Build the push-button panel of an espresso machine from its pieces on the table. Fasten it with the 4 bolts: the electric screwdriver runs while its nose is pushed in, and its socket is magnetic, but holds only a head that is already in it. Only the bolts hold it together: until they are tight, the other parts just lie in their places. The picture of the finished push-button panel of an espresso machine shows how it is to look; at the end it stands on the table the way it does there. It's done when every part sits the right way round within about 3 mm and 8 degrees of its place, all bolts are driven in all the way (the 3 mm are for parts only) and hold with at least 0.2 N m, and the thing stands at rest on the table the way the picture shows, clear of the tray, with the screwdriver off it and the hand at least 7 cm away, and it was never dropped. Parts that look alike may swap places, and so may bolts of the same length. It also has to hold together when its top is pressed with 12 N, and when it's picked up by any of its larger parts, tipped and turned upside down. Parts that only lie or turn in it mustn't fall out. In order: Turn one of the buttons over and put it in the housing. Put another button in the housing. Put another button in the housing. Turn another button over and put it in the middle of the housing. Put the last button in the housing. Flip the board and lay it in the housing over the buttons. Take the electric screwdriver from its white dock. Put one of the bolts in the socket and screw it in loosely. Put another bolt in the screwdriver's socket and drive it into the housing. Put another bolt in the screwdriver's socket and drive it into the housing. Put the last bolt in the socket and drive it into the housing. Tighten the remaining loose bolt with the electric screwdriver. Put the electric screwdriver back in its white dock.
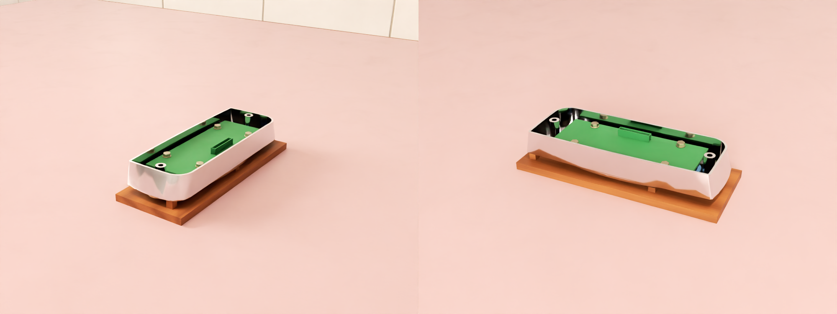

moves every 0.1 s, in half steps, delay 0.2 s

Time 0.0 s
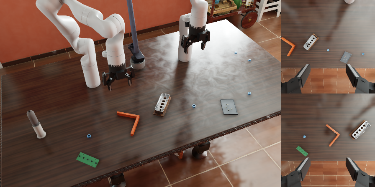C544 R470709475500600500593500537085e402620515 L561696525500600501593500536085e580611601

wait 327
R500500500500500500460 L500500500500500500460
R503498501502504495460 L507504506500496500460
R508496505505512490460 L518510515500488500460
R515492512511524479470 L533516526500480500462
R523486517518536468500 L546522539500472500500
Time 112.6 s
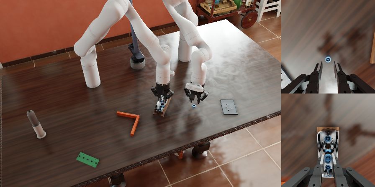C544 R522772513500600500594500465017e469634524 L567772510499600500409499542030e535638558

R500508500
R500510500
R500508500
hold
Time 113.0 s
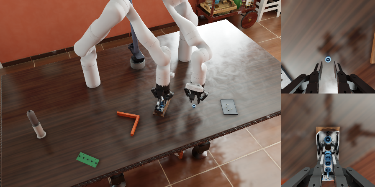C544 R522774513500600500594500465017e470635523 L567772510499600500409499542030e535638558

hold
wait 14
R500504500500500500514
R500504500500500500503
hold
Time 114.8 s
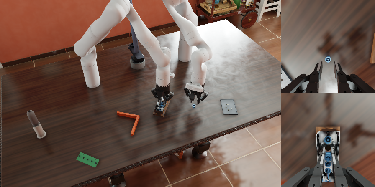C544 R522775513500600499594500465017e471635523 L567772510499600500409499542030e535638558

hold
hold
hold
hold
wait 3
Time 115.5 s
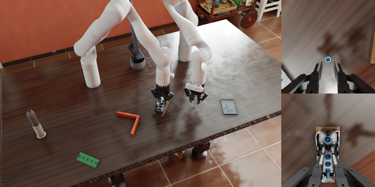C544 R522775513500600499594500465020e471635523 L567772510499600500409499542030e535638558

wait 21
R500494500 L499508498
R500480500 L497518497
R496458495500502500500 L497528497
R489440487500506500500 L499528496
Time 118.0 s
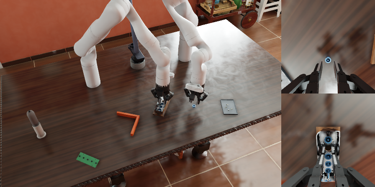C544 R521774513500600500594500465021e470635523 L566773510499600500409499542030e535639558

R470448470500516500500 L501522496
R448468451502526499535 L501512496
R425490434503534501500 L499506498
R416496422500540500500e455484482
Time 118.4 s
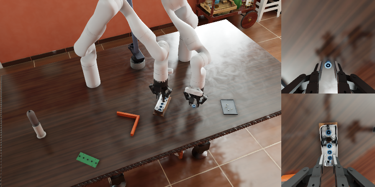C544 R517764508500600499591500458021e463629525 L566778509499600500409499542030e535642554

R414498421500542500500
R416500416500542500500
R419498419500542500500
R416498422501542502500
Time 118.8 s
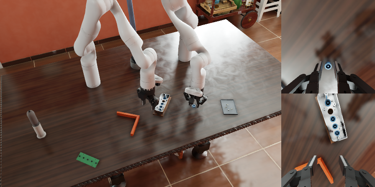C544 R499763492500600500575500433056e453626521 L566778509499600500409499542030e535642554

R417500424500542500500
R419504423500542500500
R419504423500542500500
R417504419500542500500e475510471
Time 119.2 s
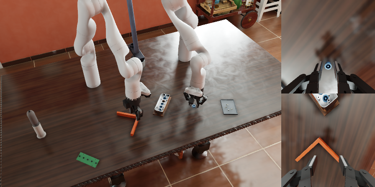C544 R481763476500600500550500414056e445625516 L566778509499600500409499542030e535642554

R417502418500542500500
R417502419500540500500
R418500421500540500500
R417500424500542500500
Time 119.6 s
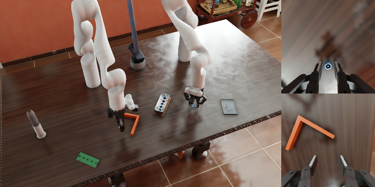C544 R463763459500600500521500402056e438627509 L566778509499600500409499542030e535642554

R416500422500542500500
R414502421500542500500
R414504423500542500500
R416502422498540501500
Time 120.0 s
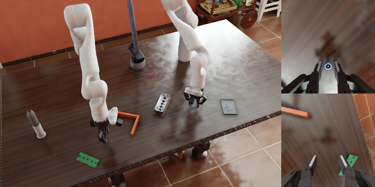C544 R445763443500600500491500400056e431631502 L566778509499600500409499542030e535642554

R428504431498534501500
R443510448500528500500
R465520468500518500500
R483528483
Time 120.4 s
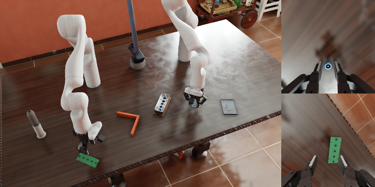C544 R428764428500600500464500407056e425637493 L566778509499600500409499542030e535642554

R496524495
R499512498
hold
hold
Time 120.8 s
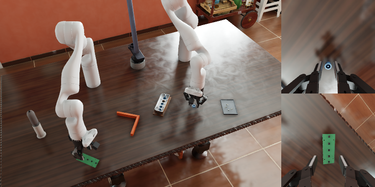C544 R425769425500600500458500409056e423642488 L566778509499600500409499542030e535642554

hold
R500498500
hold
hold
hold
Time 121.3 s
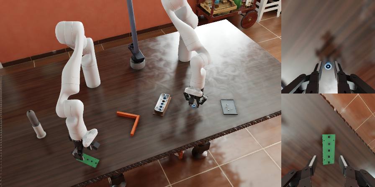C544 R425769425500600500459500409056e423642488 L566778509499600500409499542030e535642554

L500500500500500500482
hold
hold
hold
hold
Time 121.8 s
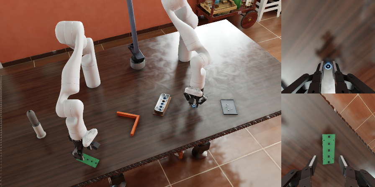C544 R425769425500600500459500409056e423642488 L566778509499600500409499542018e535642554

L500500500500500500493
L500500500500500500504
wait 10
L501490502e491498505
L501476502
L492462501
L482454502500498500500
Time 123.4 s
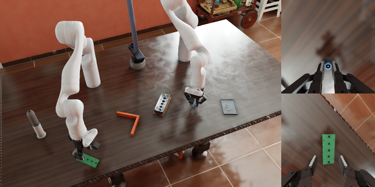C544 R425769425500600500459500409056e423642488 L566777509499600500409499542018e534642554

L457458505
L431470510502496499500
L411480513501496497500
L404482516499496498500e439494548
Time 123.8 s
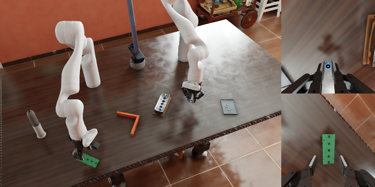C544 R425769425500600500459500409056e423642488 L560768510499600500409499541018e532637561

L404482518500496500500
L404482516500496500500
L409484514500496500500
L414488516502496499500e456504537
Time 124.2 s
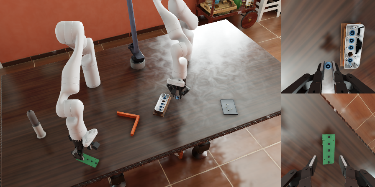C544 R425769425500600500459500409056e423642488 L540764514500600500407500538018e520635571

L437508514
L460528508501498502500
L484538504
L494532502
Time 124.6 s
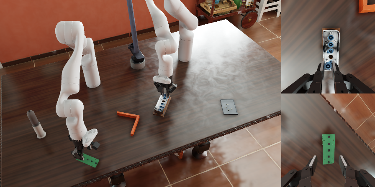C544 R425769425500600500459500409056e423642488 L524764517501600500407501536018e511636578

L501522502
hold
hold
hold
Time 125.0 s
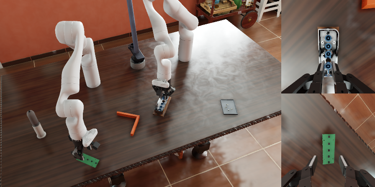C544 R425769425500600500459500409056e423642488 L523770517500600500406500535018e510639576

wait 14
L498504501
L498508501
L500512500
L499510498
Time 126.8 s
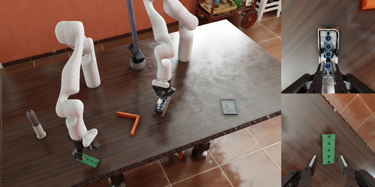C544 R425769425500600500459500409056e423642488 L523770517500600500406499535018e510639576

L500510500
L500510500
L500512500e490510497
L500512500
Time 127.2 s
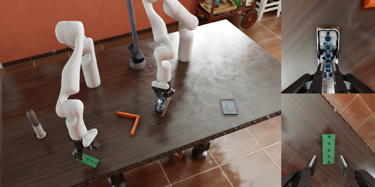C544 R425769425500600500459500409056e423642488 L523772517500600500406500535018e510640574

L498510501
L500508500
hold
L500500500
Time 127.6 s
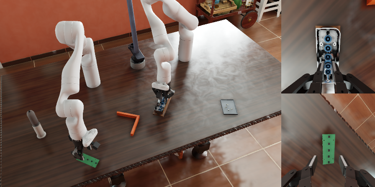C544 R425769425500600500459500409056e423642488 L523775517500600500406499535018e508641574

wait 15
L500500500500500500515
hold
hold
L500500500500500500490
L500500500500500500490
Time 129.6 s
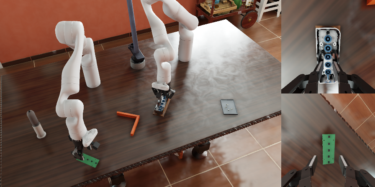C544 R425769425500600500459500409056e423642488 L523775517500600500406500535031e508641574

L500500500500500500490
hold
L500500500500500500497
hold
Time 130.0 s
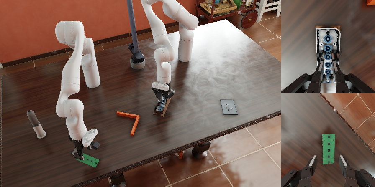C544 R425769425500600500459500409056e423642488 L523775517500600500406500535023e508641574

L500500500500500500507
hold
hold
hold
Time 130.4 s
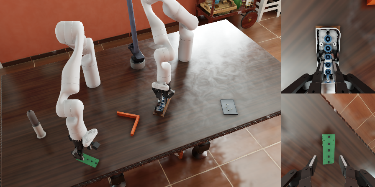C544 R425769425500600500459500409056e423642488 L523775517500600500406500535020e508641574

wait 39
R500506500 L500494500
R502518499 L500480500
R502532499 L499458498498502501500
R502540499 L504434499496504506500
R499540498 L511422502493508515500
R500534500500502500500 L522422501488514526500e616418526
